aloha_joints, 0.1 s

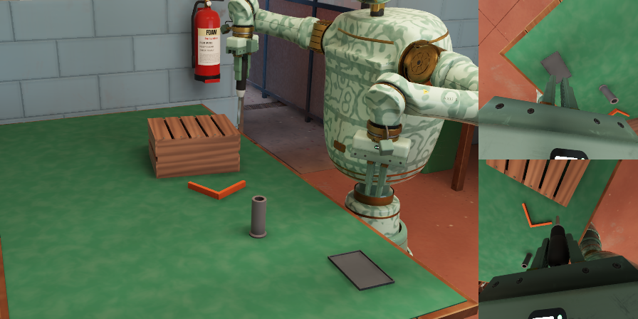R joints 108 63 -80 129 151 -127 -7, 360 -257 347, 0 1 -100, -87 -50 0, 31. L joints 27 86 -15 117 129 -116 109, 369 432 252, 0 -5 -100, 67 -74 4, 11. Torso joints 332. Base. Camera 1082 1272 741, -39 -84 -37, -91 42 2
[0.465, 1.494, -0.264, 2.037, 2.260, -2.019, 1.899, 0.10, 1.877, 1.099, -1.391, 2.244, 2.641, -2.222, -0.122, 0.28, 0.332, 0.000, 0.000, 0.000]

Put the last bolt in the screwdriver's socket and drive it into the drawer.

[0.479, 1.498, -0.270, 2.039, 2.249, -2.059, 1.895, 0.10, 1.851, 1.190, -1.384, 2.243, 2.631, -2.250, -0.199, 0.00, 0.332, 0.000, 0.000, 0.000]
